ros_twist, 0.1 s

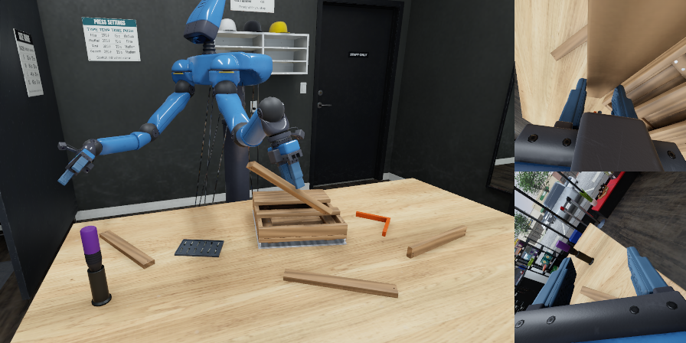R 763 226 983, 52 82 -22, 57 -53 -63, 70. L 273 882 1018, -12 34 -93, -11 -94 -33, 37. Base. Camera 873 1474 1317, -59 -75 -30, -79 62 -1

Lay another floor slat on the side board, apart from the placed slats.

right_twist: {linear: {x: 0.000, y: 0.000, z: 0.000}, angular: {x: 0.00, y: 0.00, z: 0.00}}
right_gripper: {position: 0.070}
left_twist: {linear: {x: -0.152, y: -0.044, z: -0.076}, angular: {x: 0.05, y: 0.82, z: -0.48}}
left_gripper: {position: 0.027}
cmd_vel: {linear: {x: 0.000, y: 0.000}, angular: {z: 0.00}}
